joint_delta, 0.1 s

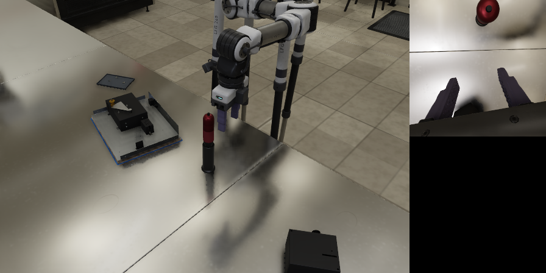R joints -68 100 86 78 81 96 78, 765 277 267, 0 -1 -100, -100 -1 0, 59. Torso joints 664. Base. Camera 1442 651 856, -64 -43 -64, -56 83 0

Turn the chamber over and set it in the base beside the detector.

R501500500499500500500500 B513534501
